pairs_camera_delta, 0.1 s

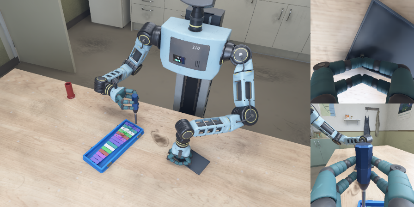R -98 -4 1176, 83 42 -38, -56 54 -62, 20, tips 19 -17 128, 19 19 131, -19 20 130, -19 -17 129. L 113 282 1173, -5 78 62, 97 19 -16, 0, tips 19 5 108, 19 -5 108, -19 -6 109, -19 6 109. Base. Camera 987, 3 -74 -67

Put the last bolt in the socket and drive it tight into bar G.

R: position x=+0 y=+0 z=+0 grip=-15 thumb thumb_x=+0 thumb_y=+21 thumb_z=-10 index index_x=+0 index_y=-38 index_z=-23 middle middle_x=+0 middle_y=-38 middle_z=-22 ring ring_x=+0 ring_y=+34 ring_z=-20 | L: position x=+0 y=-3 z=-3 rotation rx=-0.1 ry=+0.0 rz=+0.1 thumb thumb_x=+0 thumb_y=-1 thumb_z=-1 index index_x=+0 index_y=+3 index_z=-2 middle middle_x=+0 middle_y=+6 middle_z=-3 ring ring_x=+0 ring_y=-5 ring_z=-3 | base forward=+0 left=+0 turn_left=+0.0
